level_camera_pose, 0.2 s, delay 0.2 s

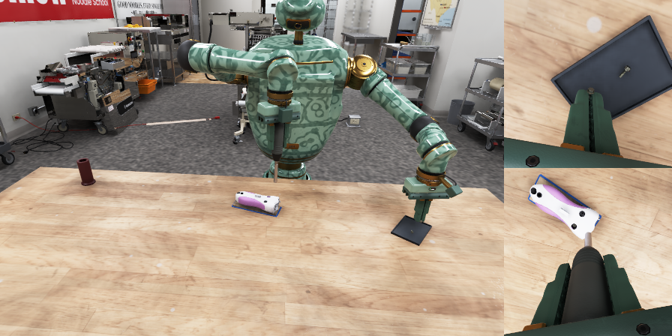R 76 336 815, 0 100 0, 90 0 43, 32. L 498 531 738, 3 100 -3, -100 3 0, 2. Base. Camera 1326, 0 45 89, 100 -1 0
R519584454500600500590500543032 L624633435503600497400503500002 B500500500

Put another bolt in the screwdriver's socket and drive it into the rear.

R519584454500600500590500543022 L608628440528593474404527494000
